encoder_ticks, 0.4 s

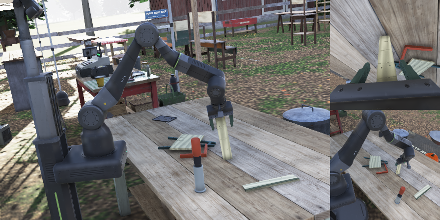R joints -1 48 72 29 56 75, 643 37 178, 11 40 -91, -99 2 -11, 78. Torso joints 491. Base. Camera 437 -1585 740, -3 96 -27, 99 0 -11
2042,2598,2869,2372,2688,2897,78,491,0,0,2048

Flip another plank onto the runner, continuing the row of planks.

2129,2652,2823,2570,2808,2724,78,491,0,0,2048
